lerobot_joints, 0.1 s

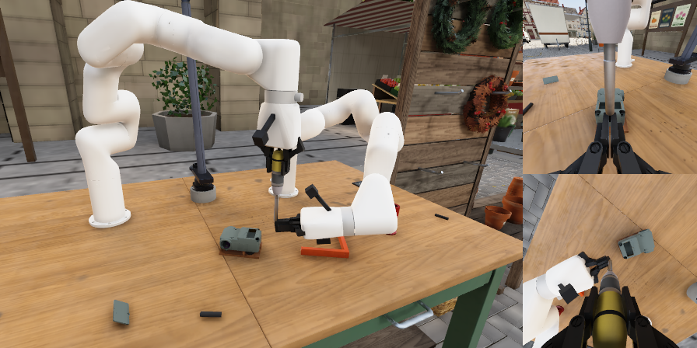R joints 37 19 13 87 -4 75 104, 444 93 266, 0 0 -100, -80 -59 0, 31. L joints -50 66 58 109 17 71 -125, 455 116 93, -52 -84 -17, -85 53 0, 2. Camera 1054 -230 480, -86 39 -33, 41 91 3
{"right_j1.pos": 36.7, "right_j2.pos": 19.2, "right_j3.pos": 13.4, "right_j4.pos": 86.6, "right_j5.pos": -4.3, "right_j6.pos": 74.5, "right_j7.pos": 104.1, "right_grip.pos": 35, "left_j1.pos": -49.5, "left_j2.pos": 66.1, "left_j3.pos": 58.3, "left_j4.pos": 109.4, "left_j5.pos": 17.2, "left_j6.pos": 71.2, "left_j7.pos": -124.7, "left_grip.pos": 2}

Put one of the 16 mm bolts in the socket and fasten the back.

{"right_j1.pos": 37.8, "right_j2.pos": 19.5, "right_j3.pos": 12.3, "right_j4.pos": 85.9, "right_j5.pos": -4.1, "right_j6.pos": 74.9, "right_j7.pos": 112.6, "right_grip.pos": 1, "left_j1.pos": -49.5, "left_j2.pos": 66.1, "left_j3.pos": 58.2, "left_j4.pos": 109.3, "left_j5.pos": 17.2, "left_j6.pos": 71.3, "left_j7.pos": -124.7, "left_grip.pos": 0}
